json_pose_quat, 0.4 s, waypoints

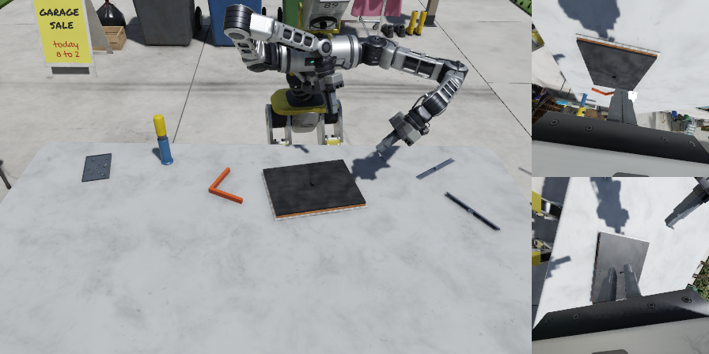R 303 1 241, 39 18 -90, 79 45 43, 15. L 452 135 176, 0 -68 -73, 100 1 0, 0. Base. Camera 1444 -389 978, -74 11 -66, 14 99 0
{"right": {"position": [0.303, 0.001, 0.241], "rotation": [0.124, 0.494, 0.842, 0.181], "gripper": 0.015}, "left": {"position": [0.452, 0.135, 0.176], "rotation": [0.260, 0.655, 0.660, -0.260], "gripper": 0.000}, "base": [0.000, 0.000, 0.000]}

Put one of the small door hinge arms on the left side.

{"right": {"position": [0.332, 0.007, 0.254], "rotation": [-0.083, 0.675, 0.673, 0.290]}, "left": {"position": [0.438, 0.117, 0.247], "rotation": [0.447, 0.546, 0.547, -0.450]}}
